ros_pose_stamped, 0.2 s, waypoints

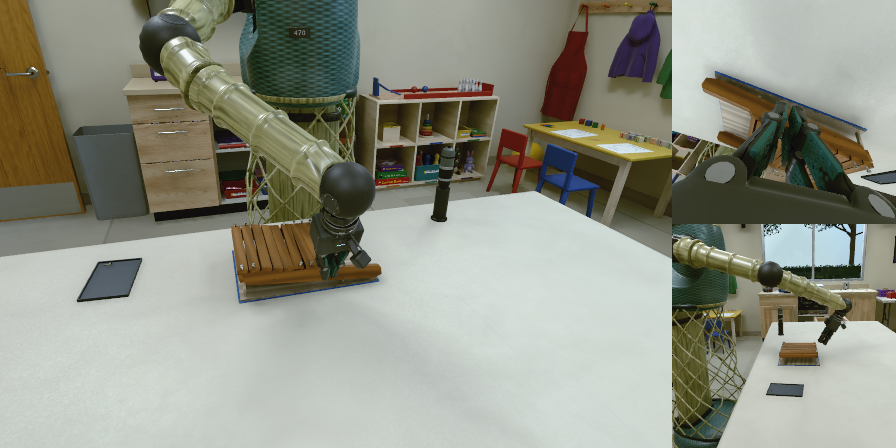R 776 47 84, -47 -10 -87, 28 -96 -4, 6. Base. Camera 1463 4 517, -89 8 -45, 8 100 2
pose: {position: {x: 0.7759, y: 0.0468, z: 0.0837}, orientation: {x: 0.958, y: 0.140, z: -0.250, w: 0.016}}
gripper: {position: 0.0063}
base: {forward: 0.0000, left: 0.0000, turn_left: 0.000}

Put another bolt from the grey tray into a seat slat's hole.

pose: {position: {x: 0.7709, y: 0.0454, z: 0.0824}, orientation: {x: 0.958, y: 0.139, z: -0.251, w: 0.016}}
gripper: {position: 0.0003}
